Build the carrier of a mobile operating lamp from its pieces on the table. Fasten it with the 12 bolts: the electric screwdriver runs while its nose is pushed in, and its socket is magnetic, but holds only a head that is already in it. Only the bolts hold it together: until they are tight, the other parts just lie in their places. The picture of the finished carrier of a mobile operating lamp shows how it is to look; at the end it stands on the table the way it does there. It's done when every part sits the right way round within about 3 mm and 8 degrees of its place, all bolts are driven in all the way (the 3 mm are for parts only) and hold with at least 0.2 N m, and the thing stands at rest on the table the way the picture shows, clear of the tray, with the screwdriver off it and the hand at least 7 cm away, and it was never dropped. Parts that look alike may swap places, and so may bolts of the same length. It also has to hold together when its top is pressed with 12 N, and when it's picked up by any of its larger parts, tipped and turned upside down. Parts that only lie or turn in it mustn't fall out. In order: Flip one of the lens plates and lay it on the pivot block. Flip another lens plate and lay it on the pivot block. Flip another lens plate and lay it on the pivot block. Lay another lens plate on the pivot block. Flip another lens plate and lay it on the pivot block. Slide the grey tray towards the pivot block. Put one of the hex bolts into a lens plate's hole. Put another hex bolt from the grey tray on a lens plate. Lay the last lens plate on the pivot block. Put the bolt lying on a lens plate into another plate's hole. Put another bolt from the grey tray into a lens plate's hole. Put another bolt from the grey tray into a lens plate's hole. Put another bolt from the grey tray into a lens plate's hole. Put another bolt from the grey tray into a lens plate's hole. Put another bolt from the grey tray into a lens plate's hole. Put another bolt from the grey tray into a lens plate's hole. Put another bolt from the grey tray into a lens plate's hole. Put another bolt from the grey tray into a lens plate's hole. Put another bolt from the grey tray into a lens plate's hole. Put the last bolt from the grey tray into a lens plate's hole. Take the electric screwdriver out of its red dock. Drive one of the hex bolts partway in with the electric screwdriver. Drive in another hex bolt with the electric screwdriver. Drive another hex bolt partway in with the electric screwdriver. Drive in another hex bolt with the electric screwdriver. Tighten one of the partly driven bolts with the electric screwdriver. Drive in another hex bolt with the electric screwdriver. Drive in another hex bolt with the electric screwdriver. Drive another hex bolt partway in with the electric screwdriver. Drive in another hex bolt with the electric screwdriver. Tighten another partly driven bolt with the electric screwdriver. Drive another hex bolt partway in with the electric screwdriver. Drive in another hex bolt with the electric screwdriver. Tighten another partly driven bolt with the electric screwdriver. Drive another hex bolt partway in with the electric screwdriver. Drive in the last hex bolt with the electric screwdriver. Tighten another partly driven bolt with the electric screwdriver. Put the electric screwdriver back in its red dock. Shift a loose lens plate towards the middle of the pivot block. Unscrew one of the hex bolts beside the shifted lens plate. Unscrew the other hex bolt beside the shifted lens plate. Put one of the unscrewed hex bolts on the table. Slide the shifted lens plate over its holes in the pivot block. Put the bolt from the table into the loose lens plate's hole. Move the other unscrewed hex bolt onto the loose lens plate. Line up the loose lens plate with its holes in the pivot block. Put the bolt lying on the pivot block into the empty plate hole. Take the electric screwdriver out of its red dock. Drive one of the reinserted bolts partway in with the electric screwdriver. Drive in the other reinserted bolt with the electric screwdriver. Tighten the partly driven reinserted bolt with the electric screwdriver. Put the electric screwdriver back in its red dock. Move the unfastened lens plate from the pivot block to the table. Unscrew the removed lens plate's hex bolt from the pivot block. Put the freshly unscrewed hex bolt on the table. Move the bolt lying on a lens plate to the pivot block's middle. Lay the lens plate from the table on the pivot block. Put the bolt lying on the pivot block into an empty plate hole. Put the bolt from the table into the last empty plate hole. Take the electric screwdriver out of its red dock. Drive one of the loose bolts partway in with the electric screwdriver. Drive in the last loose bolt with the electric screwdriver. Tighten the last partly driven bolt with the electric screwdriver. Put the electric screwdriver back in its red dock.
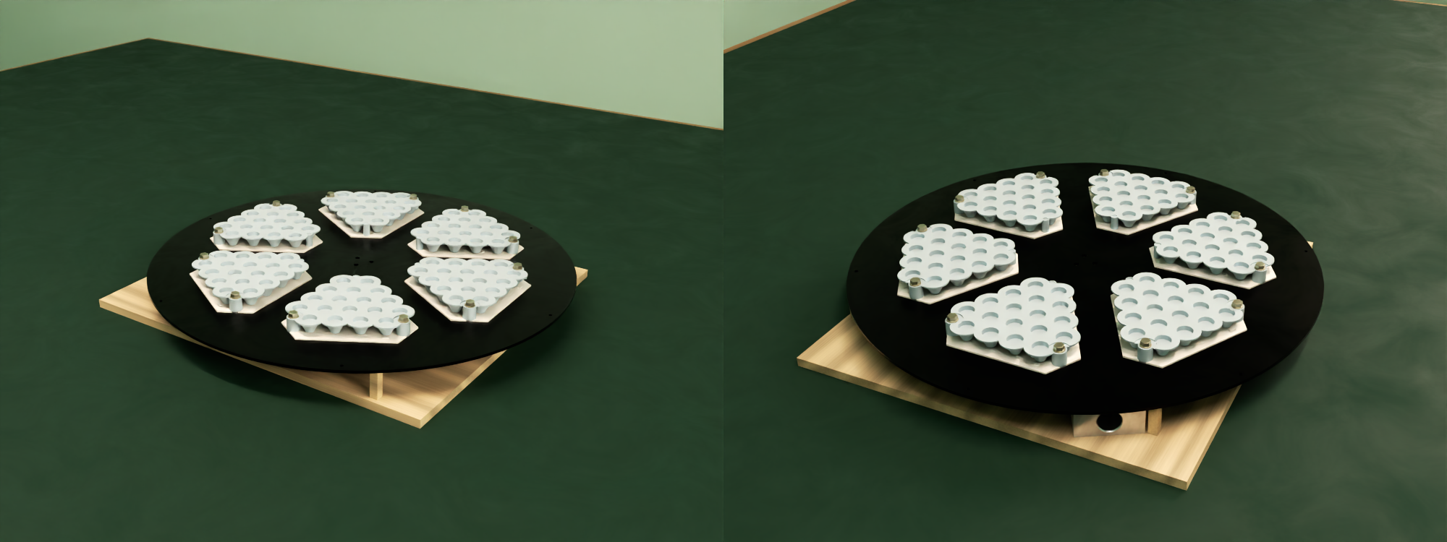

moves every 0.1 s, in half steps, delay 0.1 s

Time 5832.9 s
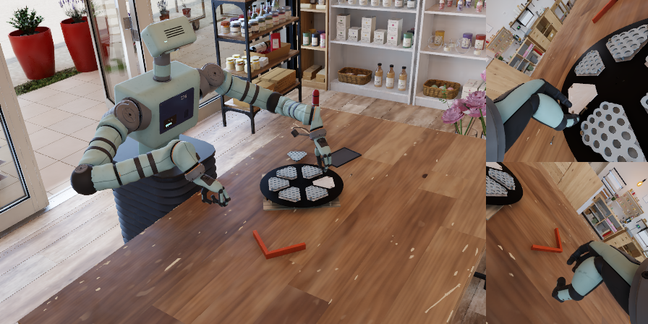C529 R463717574502600500589498454018t514518591i514560592m505536562e370683567 L561737655500600501457499590013t513479605i513443606m506463562e521705744

hold
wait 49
Lt500495500i500504500
L499498501t500493500i500507500
L497500500500498500500
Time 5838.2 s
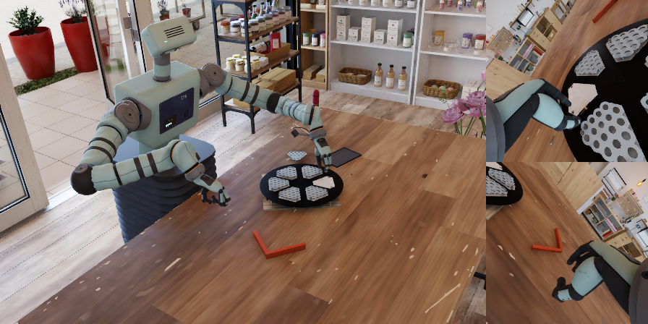C529 R463717574502600500589498454018t514518591i514560592m505536562e370683567 L561737655500600501457499590010t513477605i513445606m506463562e521705744

L494502500t500494500i501507500
L493502501t500495500
L494502500t500495498i501507498
L493502499t501485495i503516494m500500498
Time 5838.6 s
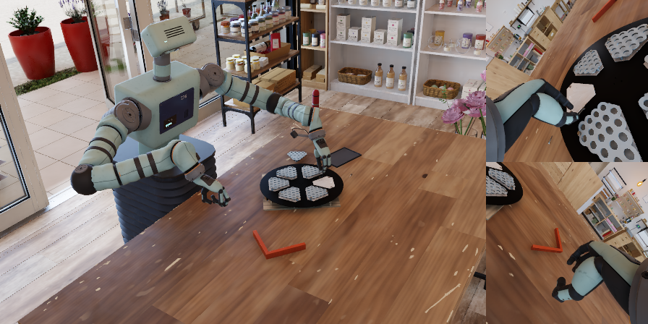C529 R463717574502600500589498454018t514518591i514560592m505536562e370683567 L561739655500600501456499590000t513470605i514452606m506463562e521705744

L493502499500498500500t500499500i500500499m500501500
L496502499i499496501
L496502499
L496500499i499498501
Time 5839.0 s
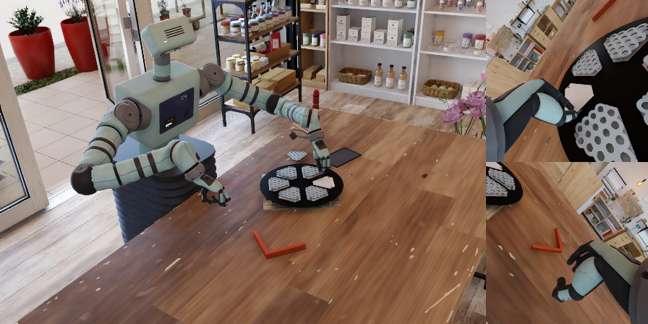C529 R463717574502600500589498454018t514518591i514560592m505536562e370683567 L560740654500600501455499589000t513469604i514453605m506464562e520706744

hold
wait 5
L499498501
L499500501
L499502501
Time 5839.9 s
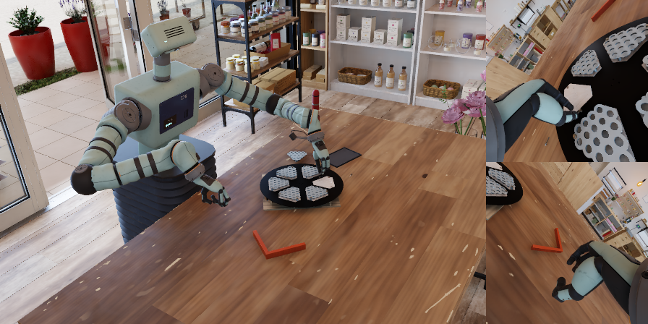C529 R463717574502600500589498454018t514518591i514560592m505536562e370683567 L560740654500600501455499589000t513469605i513452605m506464562e520706743

hold
L499502501
L499504501
L500504503
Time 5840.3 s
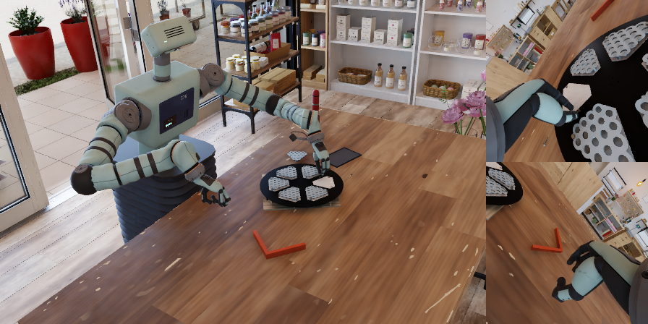C529 R463717574502600500589498454018t514518591i514560592m505536562e370683567 L559741654500600501455499589000t513469605i513452605m506464562e520707743

L500502503
L499502501
L499504501
L497504503
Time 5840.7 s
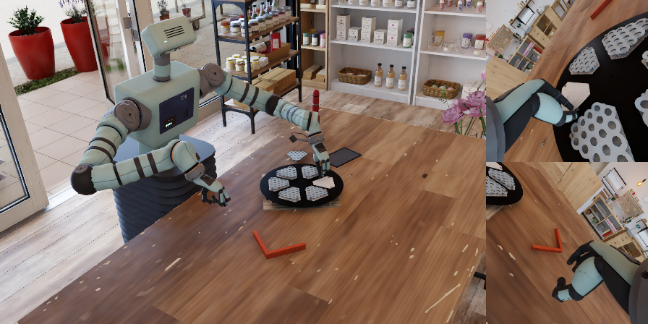C529 R463717574502600500589498454018t514518591i514560592m505536562e370683567 L560743654500600501455499589000t513469605i513452605m506464562e520707743

L497502503
L499502501
L499502501
L499496501
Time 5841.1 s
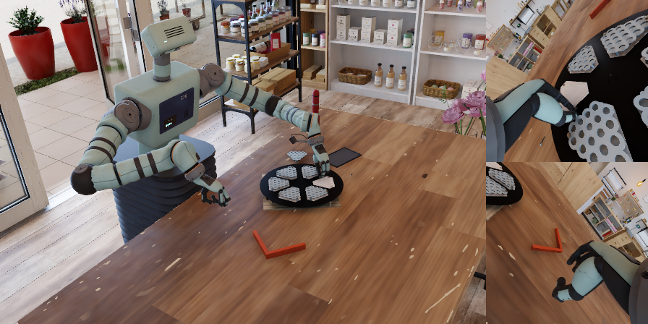C529 R463717574502600500589498454018t514518591i514560592m505536562e370683567 L559744654500600501455499589000t513469605i513453605m506464562e519708743

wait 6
Lt500498500i500501500
Lt500495500i501504500
Li501505500
L497498503
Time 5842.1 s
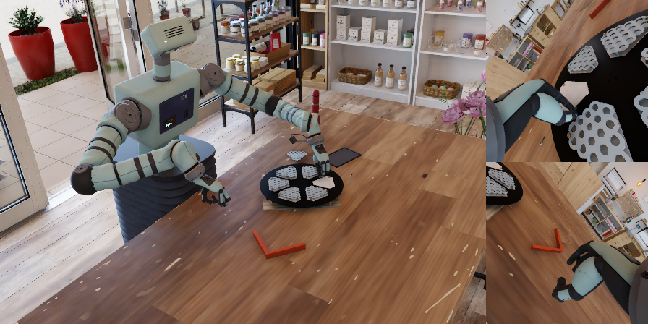C529 R463717574502600500589498454018t514518591i514560592m505536562e370683567 L560744654500600501455499589000t513467605i514454606m506464562e519708743

Lt500497499i500504499m500500499
Lt500497499m500500498
Lt500496499i500503499
Lm500500498
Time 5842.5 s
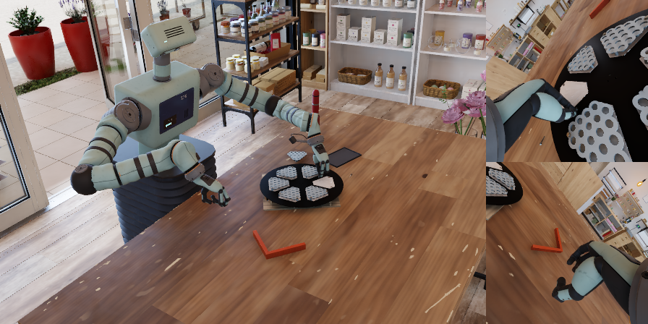C529 R463717574502600500589498454018t514518591i514560592m505536562e370683567 L559744654500600501455499589000t513464604i514457605m506464561e519708744

hold
hold
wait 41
L497498500
L496498499
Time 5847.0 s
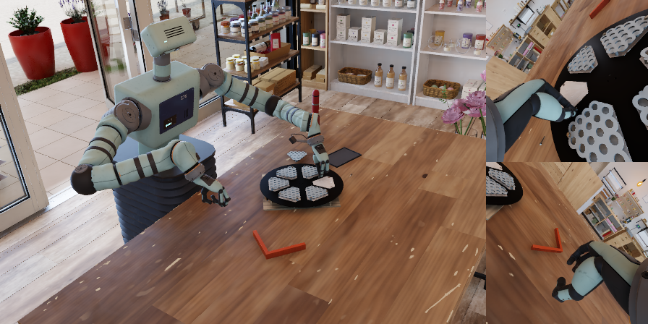C529 R463717574502600500589498454018t514518591i514560592m505536562e370683567 L559744654500600501455499589000t513464604i514457605m506464560e519708744

L493496499
L489498497
L486498497
L484498496
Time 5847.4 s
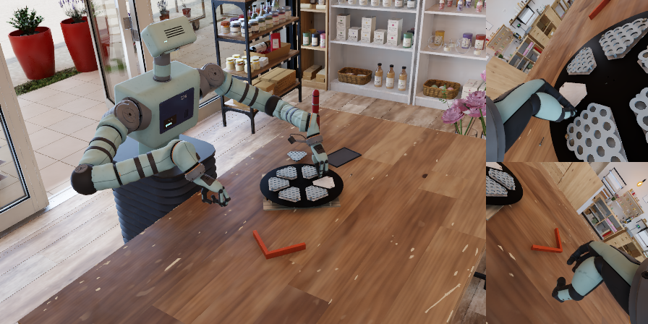C529 R463717574502600500589498454018t514518591i514560592m505536562e370683567 L557743654500600501455499589000t512463604i514457605m506464560e519708744

L487498496
L487498496
L486498494
L486498494
